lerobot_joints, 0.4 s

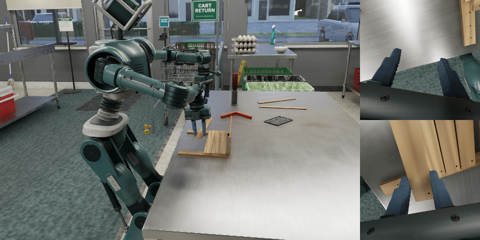R joints 77 22 -97 108 69 -84 3, 391 -38 94, 10 -2 -99, 99 -9 10, 30. L joints 61 75 -63 119 83 -92 13, 375 336 172, 0 0 -100, -50 -87 0, 56. Torso joints 398. Base. Camera 537 -1444 631, -16 94 -32, 99 16 -2
{"right_j1.pos": 76.9, "right_j2.pos": 22.4, "right_j3.pos": -96.8, "right_j4.pos": 107.8, "right_j5.pos": 68.7, "right_j6.pos": -83.7, "right_j7.pos": 3.3, "right_grip.pos": 27, "left_j1.pos": 60.6, "left_j2.pos": 74.9, "left_j3.pos": -63.3, "left_j4.pos": 119.0, "left_j5.pos": 82.8, "left_j6.pos": -91.8, "left_j7.pos": 12.5, "left_grip.pos": 51, "t1.pos": 398.3, "forward.pos": 0.0, "left.pos": 0.0, "turn_left.pos": 0.0}

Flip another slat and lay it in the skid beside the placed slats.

{"right_j1.pos": 73.6, "right_j2.pos": 21.9, "right_j3.pos": -103.8, "right_j4.pos": 108.1, "right_j5.pos": 56.7, "right_j6.pos": -77.6, "right_j7.pos": 3.4, "right_grip.pos": 0, "left_j1.pos": 60.9, "left_j2.pos": 74.9, "left_j3.pos": -63.1, "left_j4.pos": 119.1, "left_j5.pos": 83.1, "left_j6.pos": -92.2, "left_j7.pos": 12.6, "left_grip.pos": 51, "t1.pos": 395.4, "forward.pos": 0.0, "left.pos": 0.0, "turn_left.pos": 0.0}
